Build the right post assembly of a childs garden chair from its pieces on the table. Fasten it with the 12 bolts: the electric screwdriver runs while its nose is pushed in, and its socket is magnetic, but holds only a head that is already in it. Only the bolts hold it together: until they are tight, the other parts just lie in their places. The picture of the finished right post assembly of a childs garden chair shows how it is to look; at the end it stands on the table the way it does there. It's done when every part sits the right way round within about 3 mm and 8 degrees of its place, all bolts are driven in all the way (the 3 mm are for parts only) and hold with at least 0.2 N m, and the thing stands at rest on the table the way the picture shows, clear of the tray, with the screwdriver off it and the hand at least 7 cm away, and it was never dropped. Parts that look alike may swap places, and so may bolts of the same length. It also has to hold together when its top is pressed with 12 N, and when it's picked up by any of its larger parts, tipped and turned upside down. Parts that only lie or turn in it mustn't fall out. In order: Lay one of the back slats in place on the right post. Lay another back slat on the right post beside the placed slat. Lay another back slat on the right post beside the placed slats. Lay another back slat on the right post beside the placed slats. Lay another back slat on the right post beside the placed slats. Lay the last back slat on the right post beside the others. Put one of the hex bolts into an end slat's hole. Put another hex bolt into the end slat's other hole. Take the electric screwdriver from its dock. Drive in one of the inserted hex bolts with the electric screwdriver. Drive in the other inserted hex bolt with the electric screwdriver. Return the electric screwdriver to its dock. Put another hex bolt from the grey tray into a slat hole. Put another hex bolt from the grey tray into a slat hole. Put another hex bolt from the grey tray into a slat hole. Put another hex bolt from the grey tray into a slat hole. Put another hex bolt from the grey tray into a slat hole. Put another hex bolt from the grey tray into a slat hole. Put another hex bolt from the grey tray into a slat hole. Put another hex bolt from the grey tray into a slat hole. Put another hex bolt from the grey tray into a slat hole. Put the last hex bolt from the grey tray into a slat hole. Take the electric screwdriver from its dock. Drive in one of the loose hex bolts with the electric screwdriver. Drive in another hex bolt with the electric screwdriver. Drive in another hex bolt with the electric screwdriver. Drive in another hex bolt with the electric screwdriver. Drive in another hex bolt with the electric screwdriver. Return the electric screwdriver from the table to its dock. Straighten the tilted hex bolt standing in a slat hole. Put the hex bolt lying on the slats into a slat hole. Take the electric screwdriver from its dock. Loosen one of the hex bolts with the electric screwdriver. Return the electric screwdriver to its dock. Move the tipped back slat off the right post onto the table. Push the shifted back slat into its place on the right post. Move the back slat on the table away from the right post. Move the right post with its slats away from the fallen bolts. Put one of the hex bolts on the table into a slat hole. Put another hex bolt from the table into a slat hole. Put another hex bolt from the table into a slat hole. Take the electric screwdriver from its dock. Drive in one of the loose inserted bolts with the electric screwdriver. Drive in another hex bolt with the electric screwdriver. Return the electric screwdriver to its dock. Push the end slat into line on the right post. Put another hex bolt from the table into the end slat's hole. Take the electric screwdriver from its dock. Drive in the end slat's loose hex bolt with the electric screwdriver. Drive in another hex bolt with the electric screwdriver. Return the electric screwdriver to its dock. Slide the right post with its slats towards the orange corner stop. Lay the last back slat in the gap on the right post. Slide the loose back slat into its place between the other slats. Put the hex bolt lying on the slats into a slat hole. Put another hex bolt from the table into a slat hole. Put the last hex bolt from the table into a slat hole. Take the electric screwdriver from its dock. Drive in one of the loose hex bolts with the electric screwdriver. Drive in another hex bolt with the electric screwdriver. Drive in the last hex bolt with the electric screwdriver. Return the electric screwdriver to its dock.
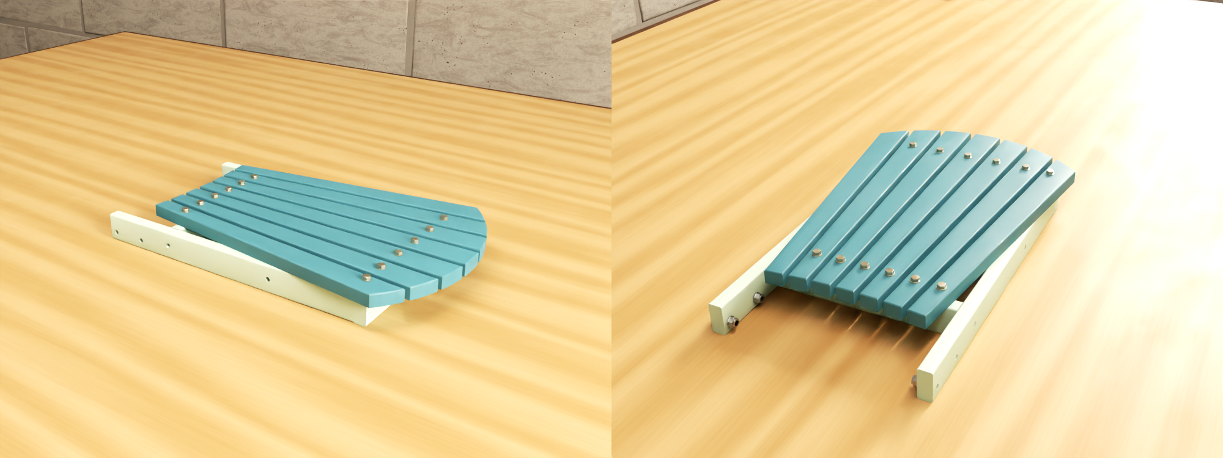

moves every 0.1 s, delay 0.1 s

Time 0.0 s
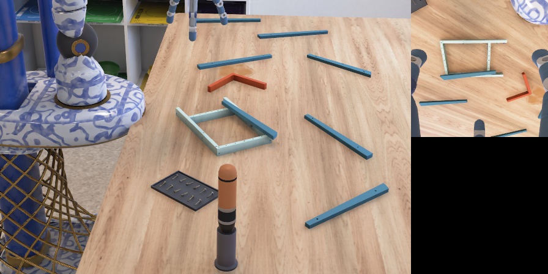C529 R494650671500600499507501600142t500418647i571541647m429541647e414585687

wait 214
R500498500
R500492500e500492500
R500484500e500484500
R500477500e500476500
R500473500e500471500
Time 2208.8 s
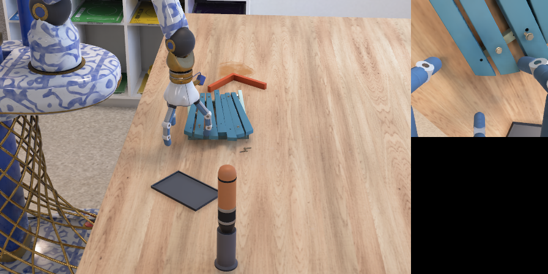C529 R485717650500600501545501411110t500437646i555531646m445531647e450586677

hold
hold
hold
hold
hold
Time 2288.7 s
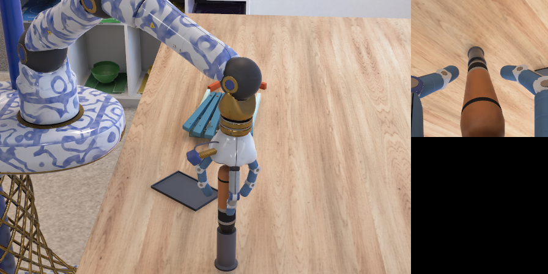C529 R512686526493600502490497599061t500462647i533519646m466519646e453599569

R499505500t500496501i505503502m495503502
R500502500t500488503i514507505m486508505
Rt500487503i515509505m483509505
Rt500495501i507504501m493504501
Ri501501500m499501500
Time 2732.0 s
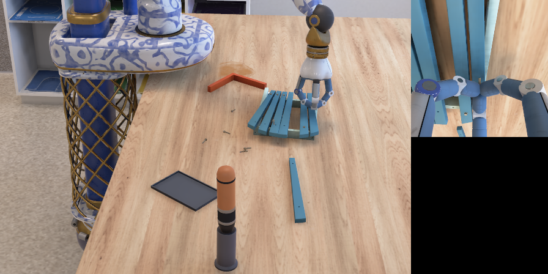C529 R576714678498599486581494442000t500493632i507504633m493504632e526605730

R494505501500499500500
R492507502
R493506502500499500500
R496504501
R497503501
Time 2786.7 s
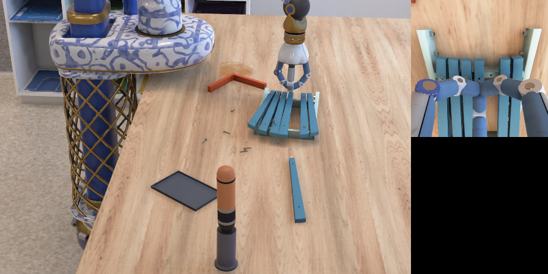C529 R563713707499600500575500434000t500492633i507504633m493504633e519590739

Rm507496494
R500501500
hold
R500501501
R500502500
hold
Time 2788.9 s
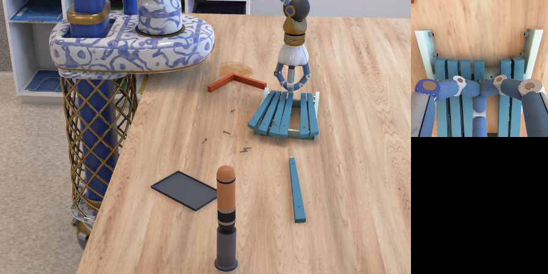C529 R563714707499600500575500434000t500492633i507504633m493504633e519590739

hold
hold
hold
hold
hold
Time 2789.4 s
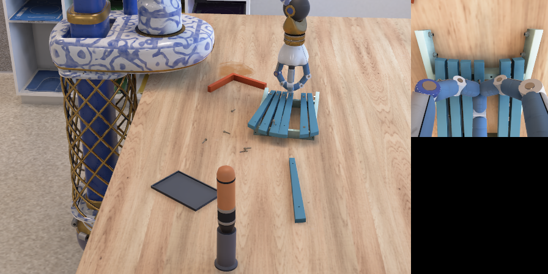C529 R563714707499600500575500434000t500492633i507504633m493504633e519590739

R500498500
R500496500
R499495499
R499496498
R499497497m507496495
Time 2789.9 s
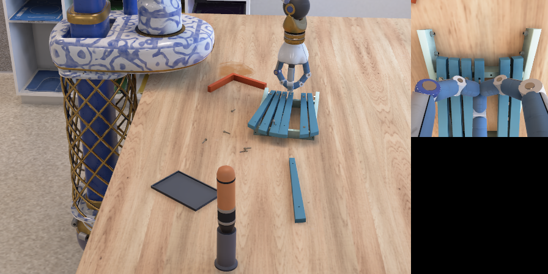C529 R563712707500600500575500434000t500492633i507504633m493504633e518590739

R499498496
hold
hold
hold
hold
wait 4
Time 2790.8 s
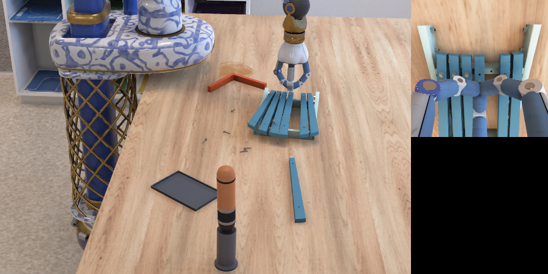C529 R563712706499600500575500434000t500492633i507504633m493504633e518590739

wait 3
Rt500506495
hold
hold
Ri493496495
hold
hold
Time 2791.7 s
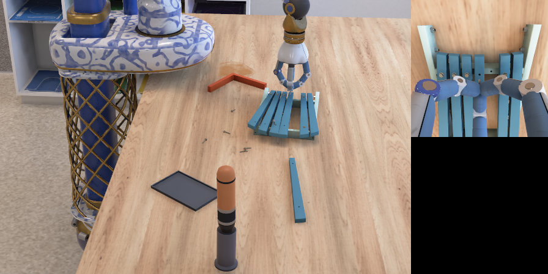C529 R563712706499600500575500434000t500493632i507504633m493504633e518590739

hold
hold
R500501501m507496494
R501502504
R501503504t500506496
hold
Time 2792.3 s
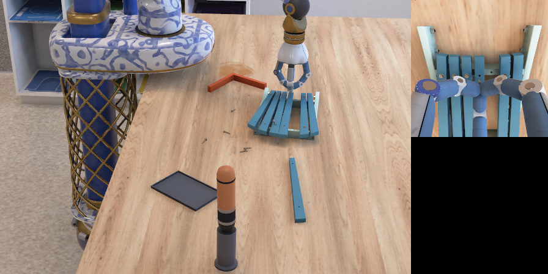C529 R563712707500600500575500434000t500493632i507504633m493504633e518590739

R500502501
hold
R500502500
hold
R500501500
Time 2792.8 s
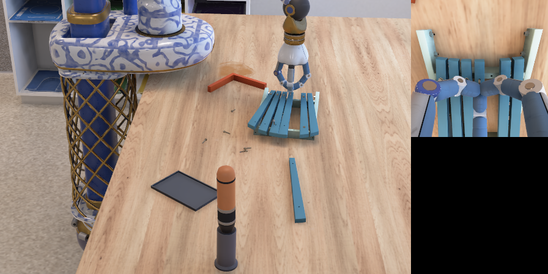C529 R563714707499600500575500434000t500493632i507504633m493504633e519590739

R500501500
hold
R500501500i493496494
R500501500
hold
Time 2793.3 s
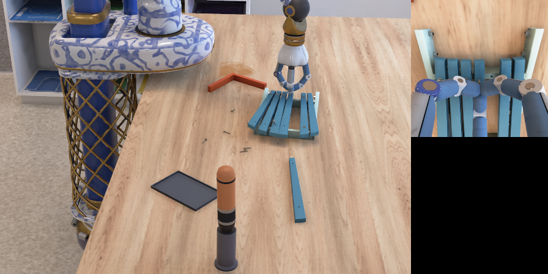C529 R563714707499600500575500434000t500493632i507504633m493504633e519591739

hold
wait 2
Rt500505496
hold
R500501500
hold
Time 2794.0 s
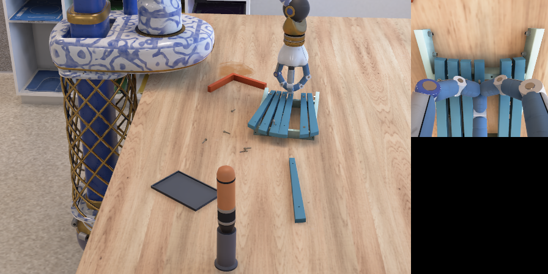C529 R563714707499600500575500434000t500493632i507504633m493504633e519591739

R499502500
R499503500
R500503500m508495494
R500503500
hold
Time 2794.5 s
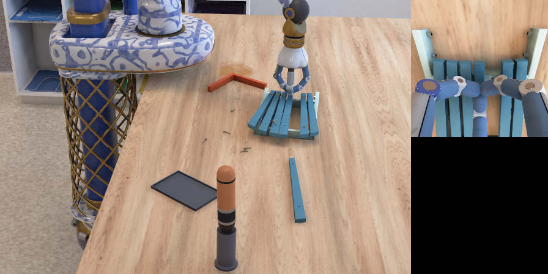C529 R563716707499600500575500434000t500493632i507504633m493504633e520592738

R500502500
hold
R500501500
R500501500
R500502500
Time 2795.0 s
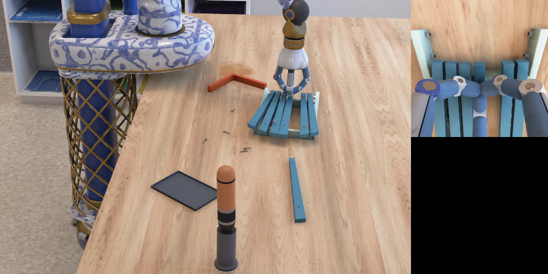C529 R563717707499600500575500434000t500493632i507504633m494504633e520592738

Rt500505497m507495494
R500500500i493496495
hold
hold
hold
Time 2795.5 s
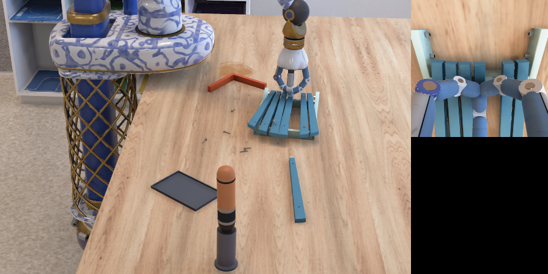C529 R563717707499600500575500434000t500493632i507504632m494504633e520592738

hold
hold
hold
Ri494497496m506496495
Rt500502499i497499498m503498498
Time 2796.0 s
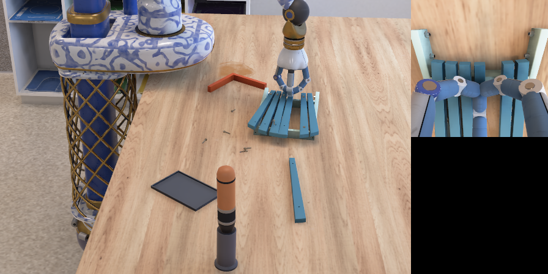C529 R563717707499600500575500434000t500493632i507504632m494504633e520592738

Rt500499500i501500500m499500500
Ri501501500m499501500
Rt500498500i502501500m498501500
Rt500496500i504502500m496502500
Rt500496500i503502500
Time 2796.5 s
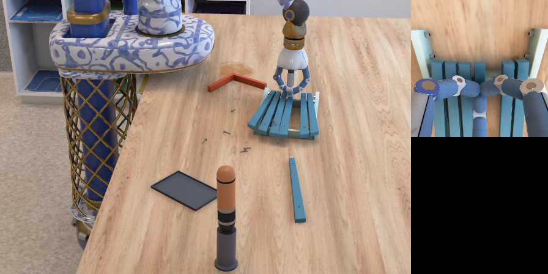C529 R563717707499600500575500434002t500492632i508505632m493505633e520592738

hold
R500499501
R500498501
R500496500
R500492500
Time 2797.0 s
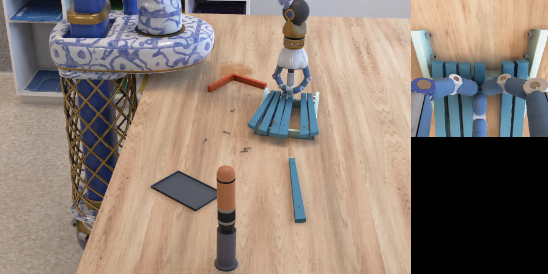C529 R563716707499600500575500434008t500488632i511506632m490506633e520592738

R500489500
R499491500
hold
hold
hold
hold
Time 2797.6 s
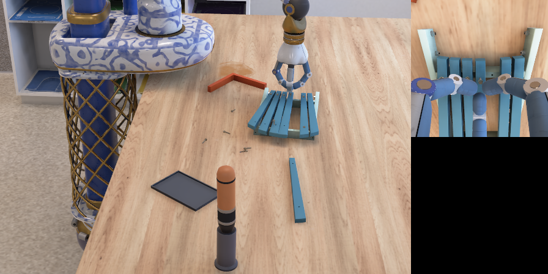C529 R563713707499600500575500434008t500488632i511506632m490506633e519590739

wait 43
R498495500
R493489499
R484486497500502500500
R474488495500504500500
R465492494500508500500
R458496494500513500500
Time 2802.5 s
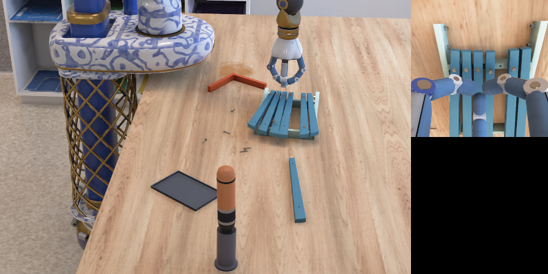C529 R555708705500600500572500431008t500488632i511506632m490506633e512584740

R455498493501515500500
R455499493501516500500
R458502493500515501500
R461506494500514501500
R468510495500510501500
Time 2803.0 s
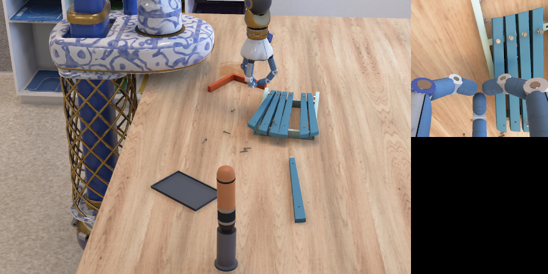C529 R534708701500600500554500416008t500488632i511506632m490506633e504579738

R472514495500505500500
R479517497500502500500
R486518498
R492517499
R495515499
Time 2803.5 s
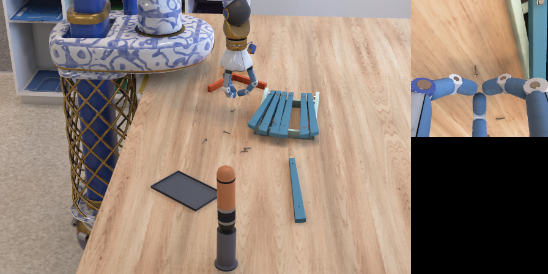C529 R522715698500600501545500411008t500488632i511506632m490506633e501581732

R496510500
R498505500
R500501500
hold
hold
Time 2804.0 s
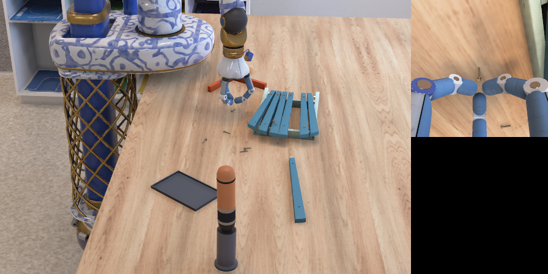C529 R520719698500600500545500411008t500488632i511506632m490506633e502583729

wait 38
R500501500
R499506500500499500500
R499511500500498500500
R500512500500498500500
R500511500
R500509499500499500500
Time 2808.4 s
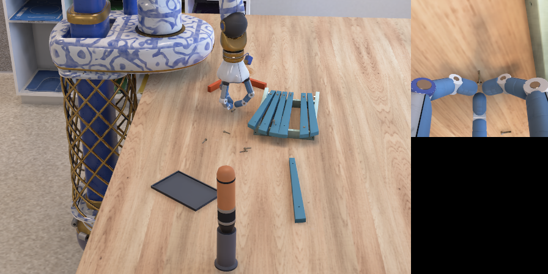C529 R520723698500600501547501412008t500488632i511506632m490506633e504586726

R499507499
R499504500
hold
hold
hold
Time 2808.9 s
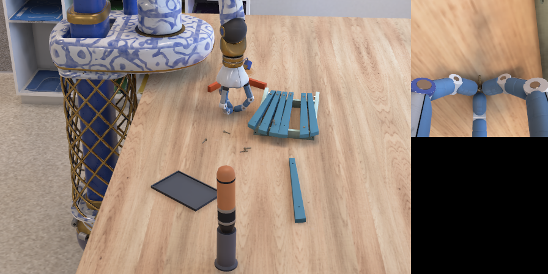C529 R520726698500600501548501412008t500488632i511506632m490506633e504588724

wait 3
R501500500
R501501500
R500501500
hold
R500501501
hold
R500501500
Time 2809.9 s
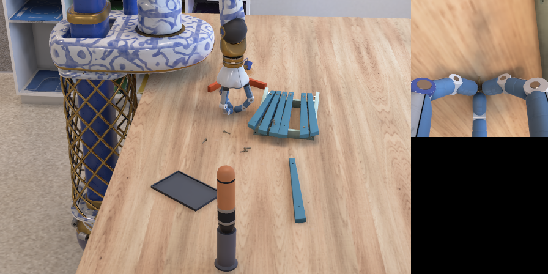C529 R520727698500600501548500412008t500488632i511506632m490506633e505588724

R500501500
R500501500
R500501500
hold
R500501500
R500500500
Rt500499501m499501501
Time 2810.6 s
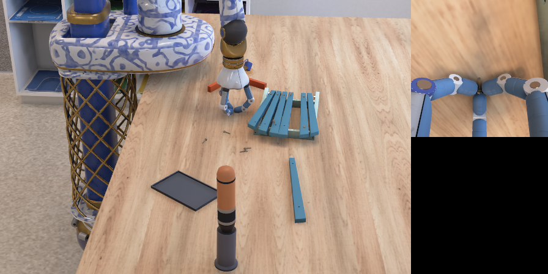C529 R520727698500600501548500412008t500488632i511506632m490506632e505589724

hold
hold
hold
hold
hold
Rm499501500
hold
hold
hold
Rm500499500
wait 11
Rt500501500i499499500m501500500
Rt500505500i496498500m504498500
hold
Rt500505500i496498500m504498500
Rt500500499i499500500m501500500
Rt500501498i497498497m503498497
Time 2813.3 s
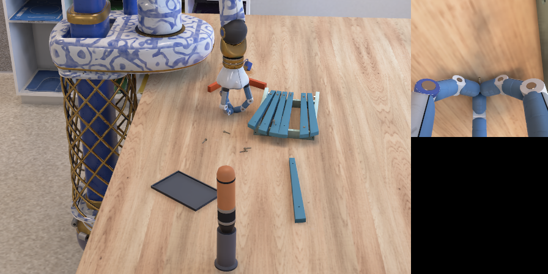C529 R520727698500600501548500412002t500492633i508505633m492505633e505589724

Rt500503497i495497495m506497495
Rt500505497i494496495m507496495
Rt500504498i494497496
Rm506497496
hold
hold
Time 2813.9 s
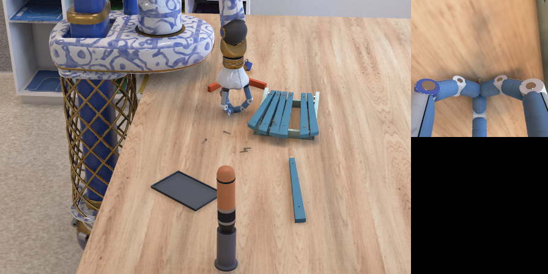C529 R520727698500600501548501412001t500493632i507504632m492504632e505589724

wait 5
R500496500t500503498i495497496m505497496
R500489500i495498497
R502480500t500502499
R504473499m504497497
R509467495i496498497
R517464492m504498497
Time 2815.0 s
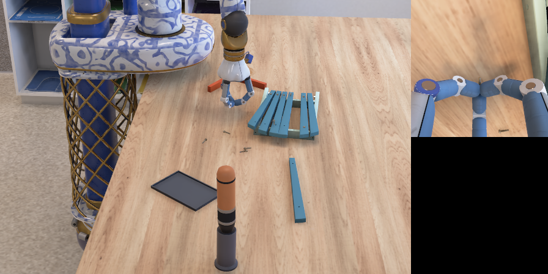C529 R521720698500600500548500412001t500492632i507504632m492504632e503584728

R529470488499497501500
R540481484498491501500
R547491481497487502500
R548497481496486501500
R548500481495486501500
